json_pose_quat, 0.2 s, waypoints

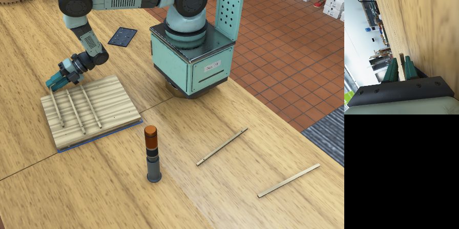R 481 -266 40, 90 -13 -41, -40 5 -91, 22. Camera 645 818 912, -39 -57 -73, -82 57 -1
{"arm": {"position": [0.481, -0.266, 0.040], "rotation": [0.355, -0.552, 0.632, -0.413], "gripper": 0.022}}

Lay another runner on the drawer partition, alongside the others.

{"arm": {"position": [0.474, -0.262, 0.057], "rotation": [0.320, -0.562, 0.646, -0.406]}}
